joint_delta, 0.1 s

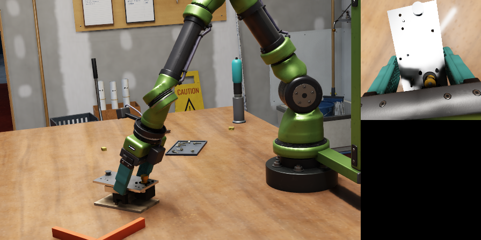R joints 12 25 24 122 -75 41 -82, 408 -14 53, 31 -31 -90, -72 -70 0, 72. Camera 561 1185 455, -22 -95 -22, -97 24 -7

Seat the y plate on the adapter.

R520509512490534496460490
